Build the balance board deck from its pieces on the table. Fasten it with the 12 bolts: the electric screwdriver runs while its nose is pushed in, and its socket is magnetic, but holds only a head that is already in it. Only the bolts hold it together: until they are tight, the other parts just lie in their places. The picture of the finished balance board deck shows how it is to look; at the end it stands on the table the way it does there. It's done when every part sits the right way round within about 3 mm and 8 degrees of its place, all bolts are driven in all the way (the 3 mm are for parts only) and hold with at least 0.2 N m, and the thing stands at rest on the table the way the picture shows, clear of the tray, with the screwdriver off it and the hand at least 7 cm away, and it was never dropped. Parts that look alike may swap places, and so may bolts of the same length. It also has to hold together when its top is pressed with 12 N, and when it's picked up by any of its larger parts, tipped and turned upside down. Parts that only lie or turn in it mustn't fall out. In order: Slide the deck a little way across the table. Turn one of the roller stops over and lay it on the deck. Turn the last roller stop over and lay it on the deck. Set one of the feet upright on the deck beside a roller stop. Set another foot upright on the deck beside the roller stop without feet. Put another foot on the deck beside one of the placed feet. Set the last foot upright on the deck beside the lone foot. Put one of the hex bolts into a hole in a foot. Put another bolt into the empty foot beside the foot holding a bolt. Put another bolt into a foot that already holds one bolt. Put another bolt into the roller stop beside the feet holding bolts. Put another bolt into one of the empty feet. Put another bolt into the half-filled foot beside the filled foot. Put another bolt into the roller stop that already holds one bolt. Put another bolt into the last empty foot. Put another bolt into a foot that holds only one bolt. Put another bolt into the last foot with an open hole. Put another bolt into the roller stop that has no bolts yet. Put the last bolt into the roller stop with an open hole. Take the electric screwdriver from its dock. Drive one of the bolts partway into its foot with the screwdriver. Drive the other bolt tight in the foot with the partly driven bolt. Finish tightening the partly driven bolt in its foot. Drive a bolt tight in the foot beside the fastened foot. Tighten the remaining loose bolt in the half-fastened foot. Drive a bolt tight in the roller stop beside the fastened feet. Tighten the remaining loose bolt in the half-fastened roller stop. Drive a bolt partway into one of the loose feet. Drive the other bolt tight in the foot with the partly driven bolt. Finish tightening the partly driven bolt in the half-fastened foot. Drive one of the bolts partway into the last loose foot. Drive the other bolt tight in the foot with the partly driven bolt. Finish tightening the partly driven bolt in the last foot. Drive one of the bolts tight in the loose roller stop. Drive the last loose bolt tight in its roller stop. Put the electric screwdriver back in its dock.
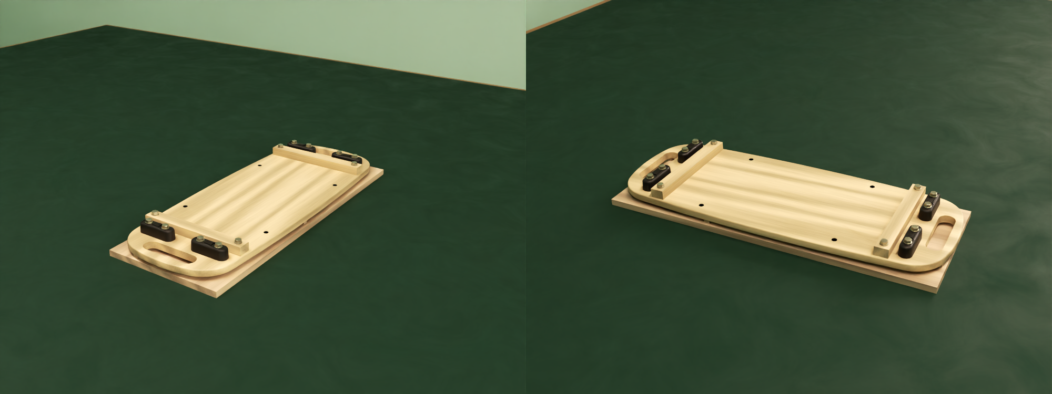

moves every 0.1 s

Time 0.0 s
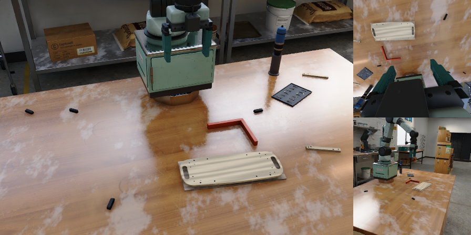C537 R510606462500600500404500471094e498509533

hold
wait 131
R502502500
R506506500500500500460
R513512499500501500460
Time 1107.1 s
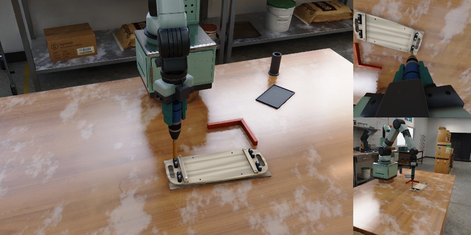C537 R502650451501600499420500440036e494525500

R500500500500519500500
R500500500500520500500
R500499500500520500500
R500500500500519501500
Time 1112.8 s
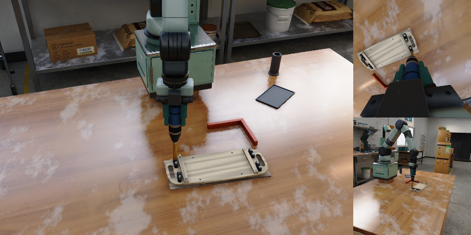C537 R502652451500600499400500504036e502526499

hold
R500504500
hold
hold
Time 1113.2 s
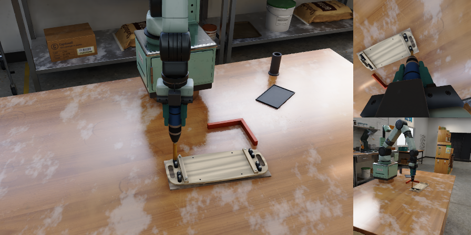C537 R502652451500600499400500504036e502526499

hold
hold
R500504500
hold
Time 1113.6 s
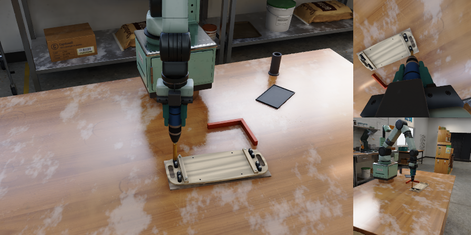C537 R502652451500600499400500504036e502526499

hold
hold
hold
R499504500
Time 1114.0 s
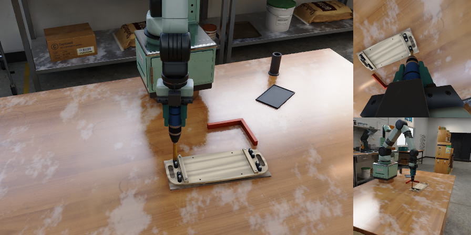C537 R502653451500600499400500504036e502527498

hold
hold
hold
R500504500
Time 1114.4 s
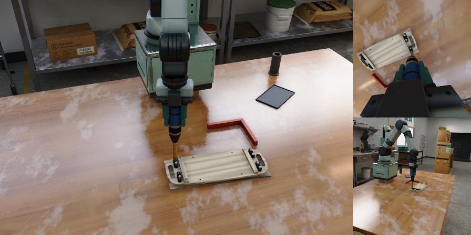C537 R502653451500600499400500504036e501527498

hold
hold
hold
hold
hold
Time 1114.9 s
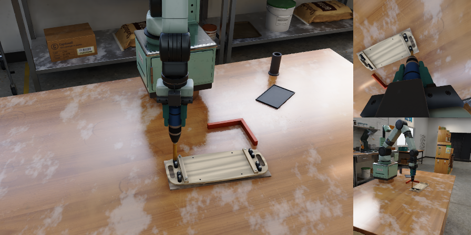C537 R502653451500600499400500504036e501527499

hold
hold
hold
hold
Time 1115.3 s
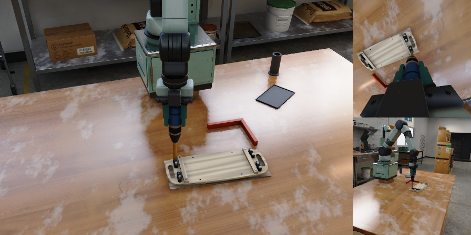C537 R502653451500600499400500504036e501527499

hold
hold
hold
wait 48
R500503501
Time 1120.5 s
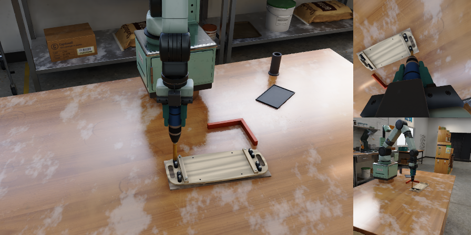C537 R502653451500600499400500504036e501527499

R500501501
R500498500
R500497496503500501500
R501498490508500501500
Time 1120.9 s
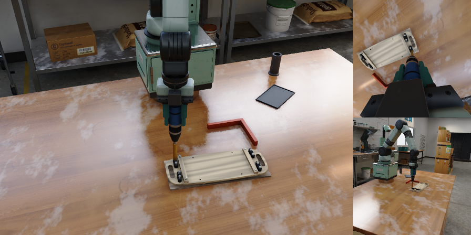C537 R502652450499600502400499504036e502526499

R501500484512500502500
R501501480514500502500
R502503479516500502500
R502505479515500502500
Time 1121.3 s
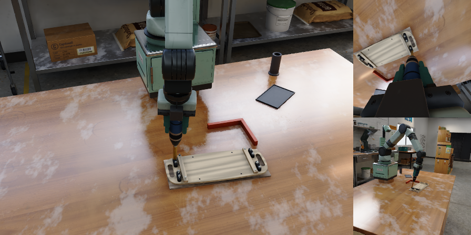C537 R503652444498598522400497504036e503536488

R502506480514500502500
R502505481513500502500
R502502486509500502500
R502498493504500501500
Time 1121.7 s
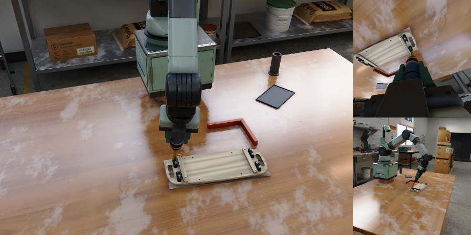C537 R504654436495591541400493503036e505550478

R501492501498500500500
R499487508493500499500
R499487509492500499500
R499491506494500499500
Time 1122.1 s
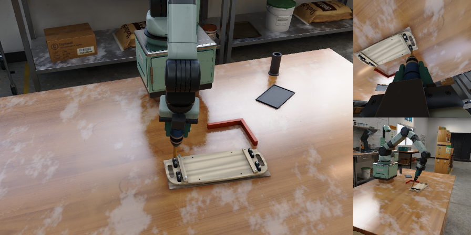C537 R504650439496594533400494503036e504543482

R500495504493500499500
R500495504490500499500
R499494506487500498500
R499493508484500498500
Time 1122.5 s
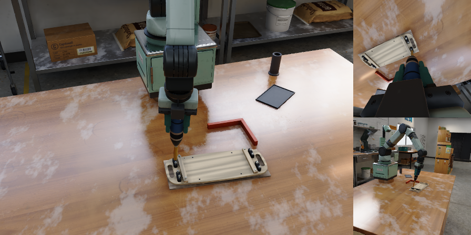C537 R503649441498598518400497504036e504536489

R499493508484500498500
R500494507486500499500
R499496505491500499500
R499497503494500499500
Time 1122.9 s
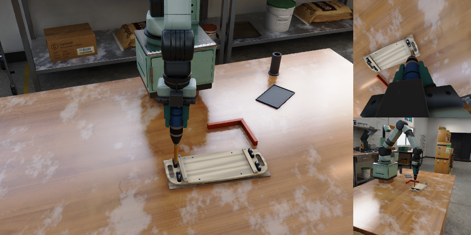C537 R503647443499600501400499504036e502527497

hold
R500499501499500500500
hold
hold
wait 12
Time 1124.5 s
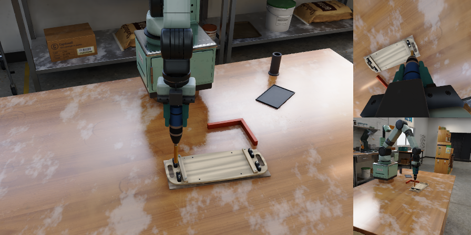C537 R503647444500600498400500504036e502527499

R500500503
R499502506
R500504508
R500505507
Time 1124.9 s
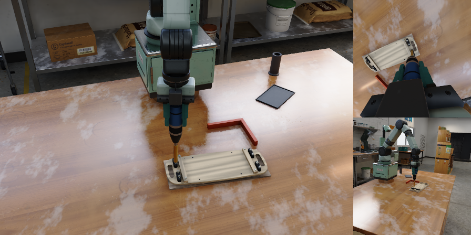C537 R503648446500600498400500504036e502526499

R501503504
hold
hold
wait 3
R499499501
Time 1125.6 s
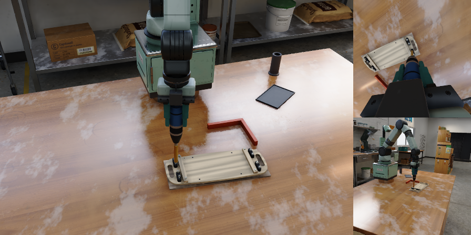C537 R503649447500600498400500504036e502526499

hold
hold
R500499500
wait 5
R500500500
hold
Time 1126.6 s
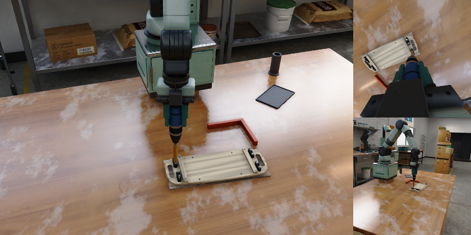C537 R503650447500600498400500504036e502526499

R500500500
R500500500
R500501500
hold
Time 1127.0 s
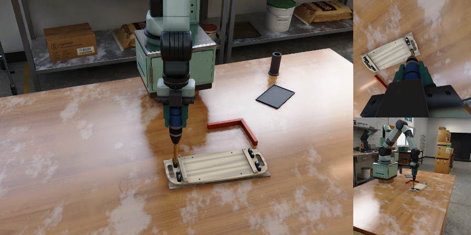C537 R503650447500600498400500504036e502527498

R500500500
R500501500
hold
R500500500
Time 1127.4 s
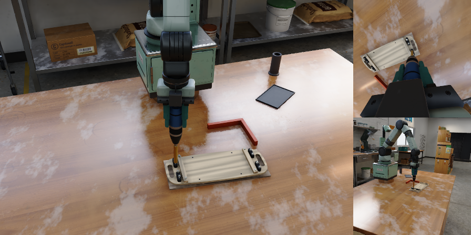C537 R503650447500600498400500504036e502527498

hold
hold
hold
hold
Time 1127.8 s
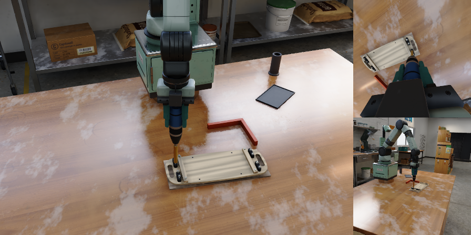C537 R503650447500600498400500504036e502527498

hold
hold
hold
R500500500500497500500
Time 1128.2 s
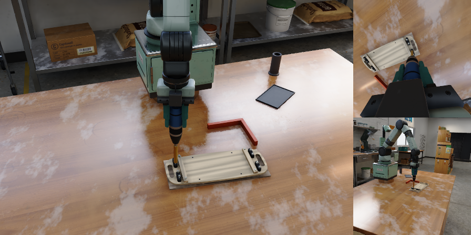C537 R503650447500600498400500504036e502527498

R500500500500489500500
R500500500500483500500
R500500500500480500500
R500500500500481500500
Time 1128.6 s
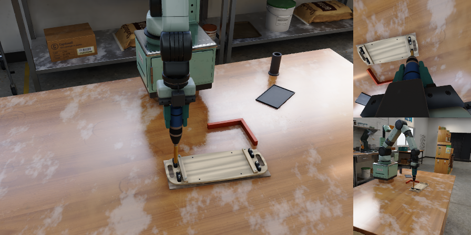C537 R503650447500600498402500480036e500527498

R500500500500481500500
R500500499500481500500
R500500499500480500500
R500500500500480500500
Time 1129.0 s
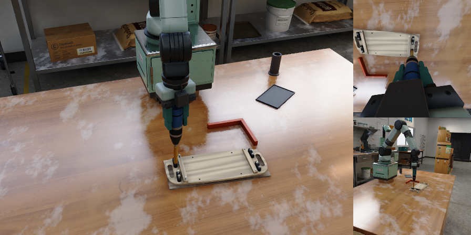C537 R503651447501600499411500454036e497527497

R500501500499480500500
R500501500499481500500
R500500500500481500500
R500500500500481500500
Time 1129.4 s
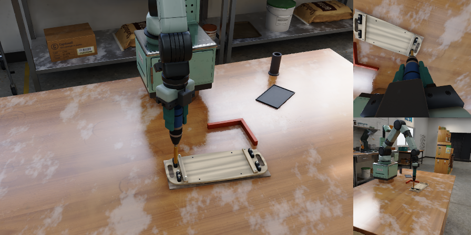C537 R503651447501600499425500434036e494527497

R500500500500481499500
R500501500500481499500
R500500500500480500500
R501500500500480500500
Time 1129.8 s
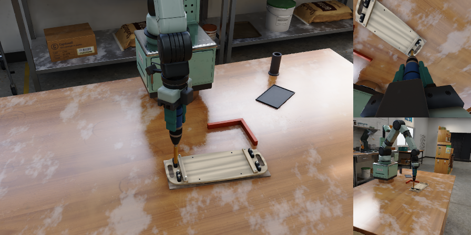C537 R503651447501600499449500414036e491528497

R500500500500481499500
R500500500500484499500
hold
hold
